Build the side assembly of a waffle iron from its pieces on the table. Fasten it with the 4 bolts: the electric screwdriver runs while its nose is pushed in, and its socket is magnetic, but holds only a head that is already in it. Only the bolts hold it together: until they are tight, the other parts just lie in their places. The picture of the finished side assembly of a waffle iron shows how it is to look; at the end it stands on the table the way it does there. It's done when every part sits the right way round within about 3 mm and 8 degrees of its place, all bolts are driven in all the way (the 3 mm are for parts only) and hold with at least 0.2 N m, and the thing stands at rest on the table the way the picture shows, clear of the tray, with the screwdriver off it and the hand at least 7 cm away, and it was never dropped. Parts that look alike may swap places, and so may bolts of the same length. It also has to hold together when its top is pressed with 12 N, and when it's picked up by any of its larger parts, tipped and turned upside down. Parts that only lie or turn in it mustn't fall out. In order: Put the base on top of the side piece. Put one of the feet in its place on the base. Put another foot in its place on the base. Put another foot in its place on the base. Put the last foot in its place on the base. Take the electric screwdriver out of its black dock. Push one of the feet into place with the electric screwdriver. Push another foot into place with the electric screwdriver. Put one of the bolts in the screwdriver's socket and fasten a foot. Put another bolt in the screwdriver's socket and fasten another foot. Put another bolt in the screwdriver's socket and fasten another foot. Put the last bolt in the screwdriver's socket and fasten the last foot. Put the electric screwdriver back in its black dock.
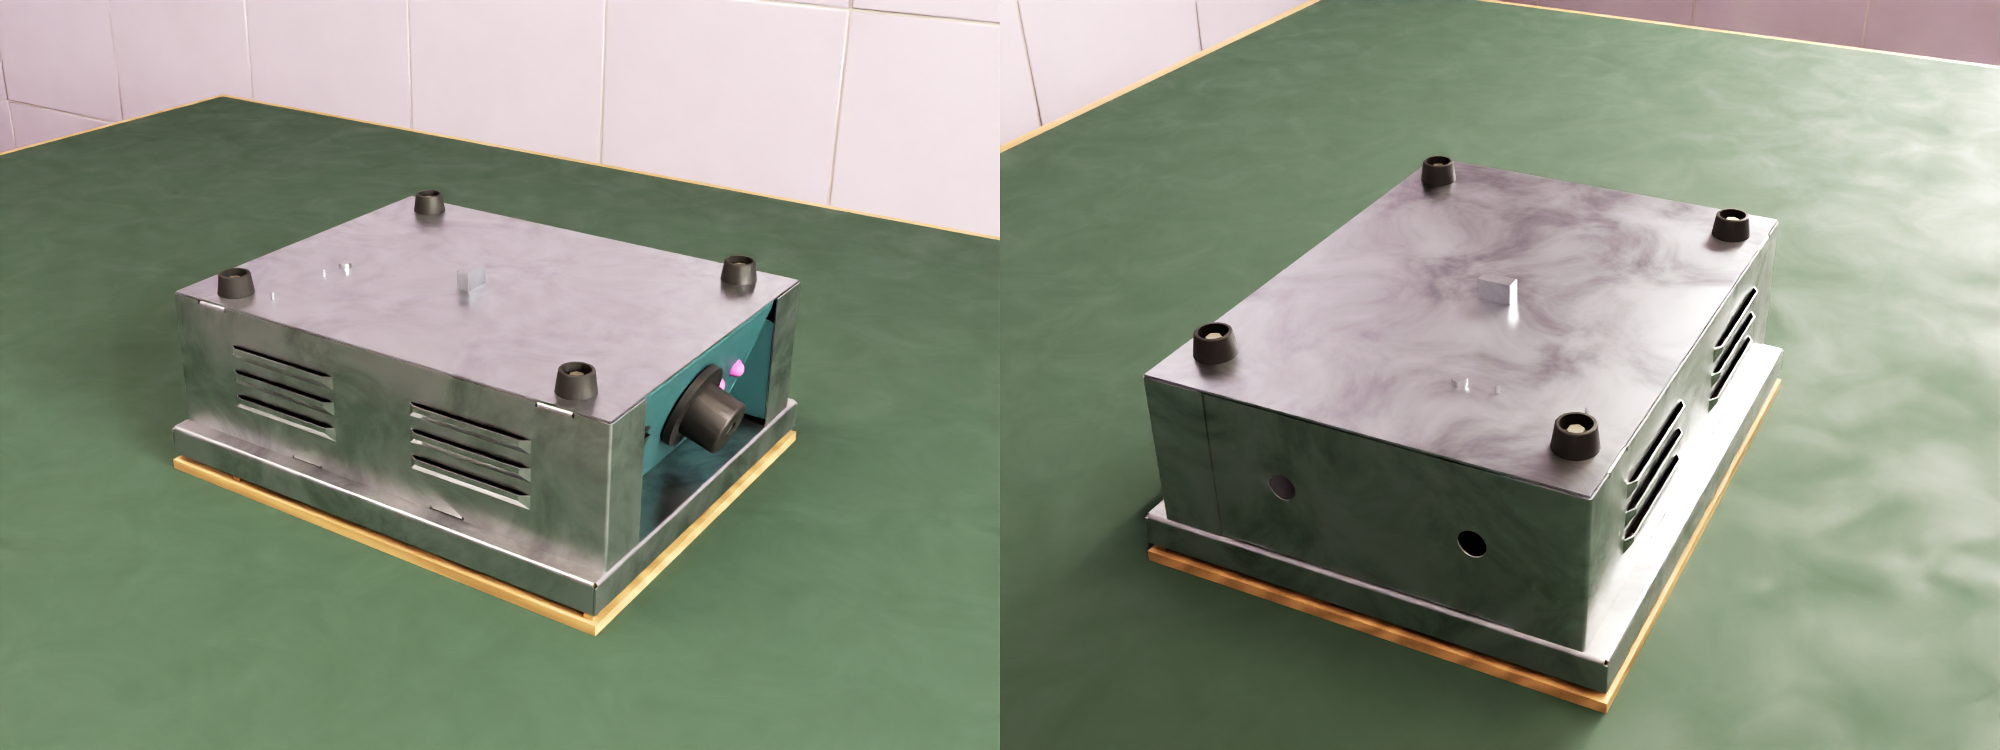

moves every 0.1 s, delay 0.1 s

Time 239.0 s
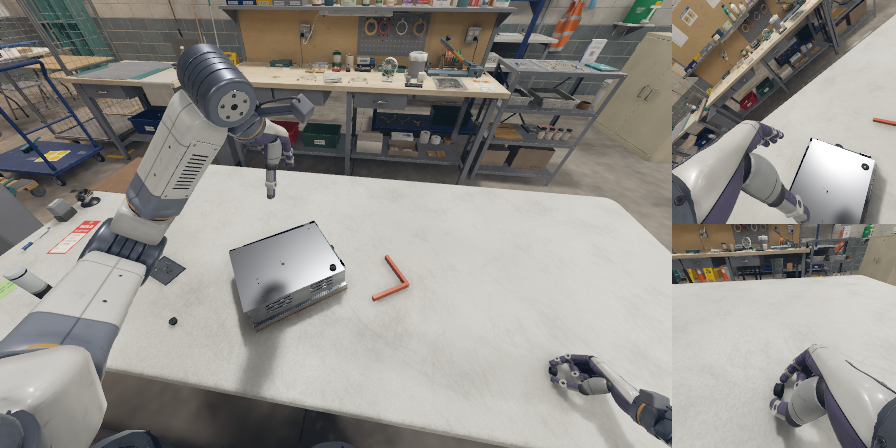C544 R636671298450582528548499588015t515525624i515567626m507544566r490542559l478541553e638570215 L469570361500600500486500401096t515512623i521394624m504394625r487393622l472396602e410580317

R493497503489500480500i500501500m500500502r500500502l500500502
R492498502487500478500m500499504
R494498501486500475500r500500502l500500502
R497497503485500473500m500499503r500500502
R497498503485500472500m500500502r500500502l500500502
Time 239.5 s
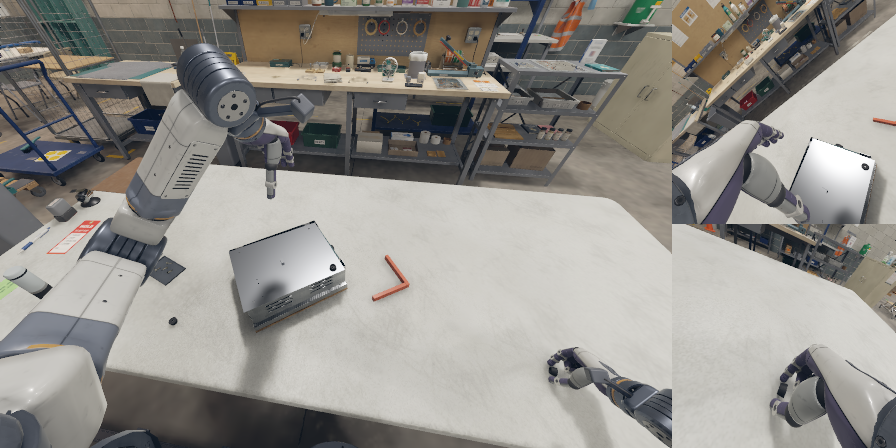C544 R635671299486599508547500588015t515525624i515568626m507542571r490542562l478541556e635575207 L469570361500600500486500401096t515512623i521394624m504394625r487393622l472396602e410580317

R497499504485500472500m500500502r500500502
R495501503485500472500m500500502r500500502l500500502
R495500503485500473500m499501502
R495501503485500473500r500499501
R496502503485500473500r500498502l501498502
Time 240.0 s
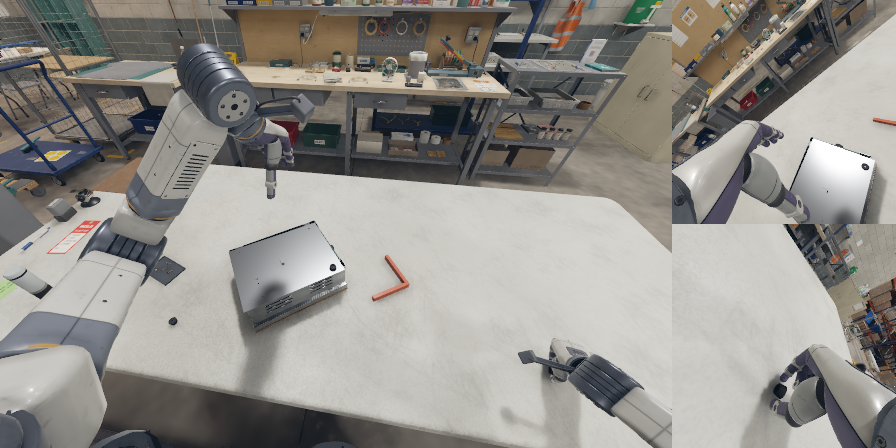C544 R635670300531594484547500588015t515525624i515568626m506543573r490541565l478541558e629593211 L469570361500600500486500401096t515512623i521394624m504394625r487393622l472396602e410579317

R495503503485500472500m500501501
R496504502486500474500l501499500
R496505502488500477500l501500500
R497505501490500481500l500501500e485521520
R497505500492500486500
